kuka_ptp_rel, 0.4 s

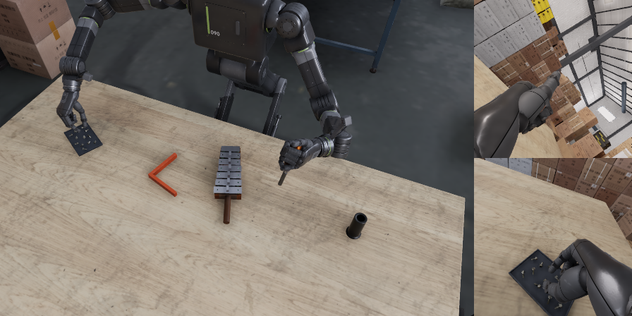R joints 38 75 -53 93 76 -32 31, 493 -417 59, 6 33 -94, 99 -16 1, 6, tips 15 31 124, 15 62 126, 6 44 74, -10 40 66, -21 39 59. L joints 11 32 23 95 122 -56 21, 481 339 310, 18 -95 24, -97 -21 -13, 0, tips 65 -95 79, 22 -39 73, 5 -35 68, -11 -35 68, -30 -50 76. Torso joints 282. Base. Camera 1167 517 1083, -58 -25 -77, -40 91 1

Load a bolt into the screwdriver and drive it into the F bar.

R: PTP_REL {A1 -0.48, A2 -0.65, A3 -0.97, A4 -0.94, A5 -1.29, A6 1.39, A7 1.49}
R: GRIP(6.1)
